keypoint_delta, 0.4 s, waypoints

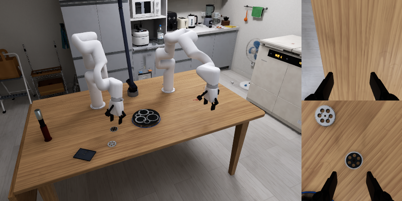R -266 834 1130, -11 98 -16, -88 -2 47, 64. L 399 783 1211, 0 100 0, -37 0 93, 77. Camera 902, -1 52 86, 100 3 0

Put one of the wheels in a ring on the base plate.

R478524473482497483501500512 L500500500
